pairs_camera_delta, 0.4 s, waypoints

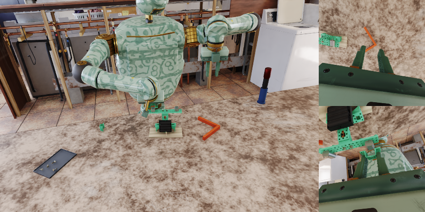R -32 -14 978, 5 26 96, -100 2 4, 23. L 243 -151 959, 5 80 60, 100 -3 -6, 31. Base. Camera 1392, -5 -87 -49

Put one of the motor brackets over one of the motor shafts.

R: position x=+0 y=+4 z=+1 rotation rx=-0.1 ry=+0.0 rz=+0.0 grip=-4 | L: position x=+0 y=+0 z=+0 | base forward=+0 left=+0 turn_left=+0.0
